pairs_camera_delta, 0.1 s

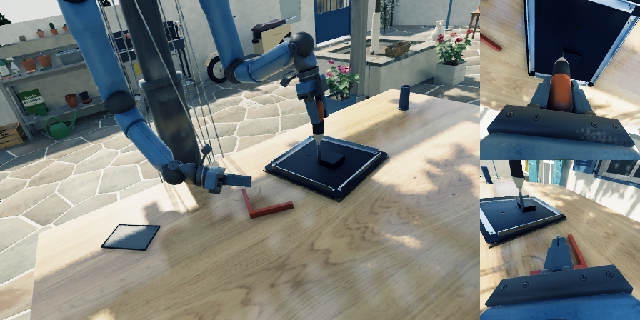R 23 66 906, 99 12 -1, -4 19 -98, 2. L 253 -138 949, 32 89 31, 71 -45 54, 38. Base. Camera 1342, -16 -86 -49

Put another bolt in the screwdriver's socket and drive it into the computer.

R: position x=-2 y=+5 z=+0 rotation rx=+13.9 ry=+6.6 rz=+0.2 grip=+1 | L: position x=+0 y=-1 z=-1 rotation rx=-0.1 ry=+0.1 rz=-0.2 grip=-8 | base forward=+0 left=+0 turn_left=+0.0
